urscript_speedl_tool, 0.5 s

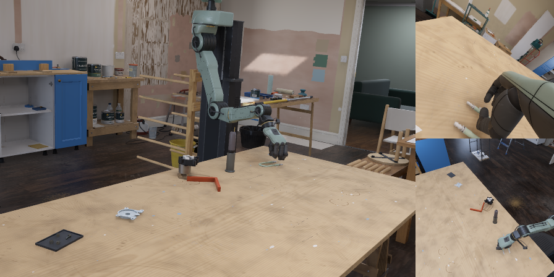R 389 581 2195, 0 100 -1, 52 -1 -86, 5, tips 22 39 129, 24 74 131, 8 52 89, -14 49 80. Base. Camera 615, 1 22 98, 100 -7 0

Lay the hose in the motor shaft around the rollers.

speedl(in_tool([0.036, 0.000, 0.056, 0.00, 0.01, 0.01]), a=5)
rq_move(244)
set_thumb([0.000, 0.000, 0.000])
set_index([0.000, 0.000, 0.000])
set_middle([0.000, 0.000, 0.000])
set_ring([0.000, 0.000, 0.000])
set_base([0.000, 0.000, 0.000])
